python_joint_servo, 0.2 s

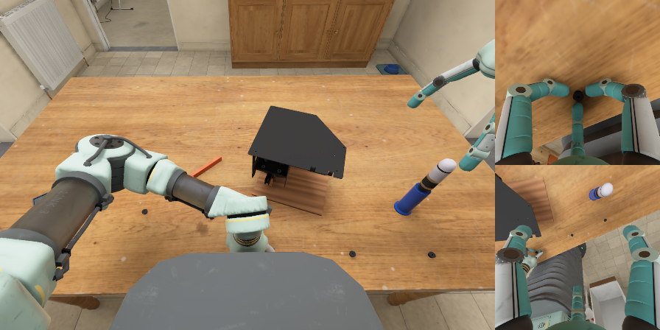R joints 125 65 -97 113 -118 137 -35, 381 -352 376, 0 0 -100, -83 -55 0, 142, tips 0 -82 147, 71 41 147, -71 41 147. L joints 71 11 -107 119 -148 98 -12, 304 -4 0, 0 0 -100, -8 -100 0, 28, tips 0 22 133, 19 -11 133, -19 -11 133. Torso joints 355. Base. Camera 102 -3 624, 63 -1 -77, -1 -100 0
right.servo_j([2.188, 1.136, -1.687, 1.973, -2.055, 2.388, -0.604])
right.gripper.move(0.142)
right.move_thumb(0.000, -0.082, 0.147)
right.move_index(0.071, 0.041, 0.147)
right.move_middle(-0.071, 0.041, 0.147)
left.servo_j([1.235, 0.198, -1.873, 2.081, -2.575, 1.714, -0.204])
left.gripper.move(0.028)
left.move_thumb(0.000, 0.022, 0.133)
left.move_index(0.019, -0.011, 0.133)
left.move_middle(-0.019, -0.011, 0.133)
torso.move(0.355)
base.move(0.000, 0.000, 0.000)

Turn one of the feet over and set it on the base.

left.servo_j([1.236, 0.199, -1.873, 2.083, -2.574, 1.714, -0.204])
left.gripper.move(0.027)
left.move_thumb(0.000, 0.022, 0.132)
left.move_index(0.018, -0.011, 0.132)
left.move_middle(-0.018, -0.011, 0.132)
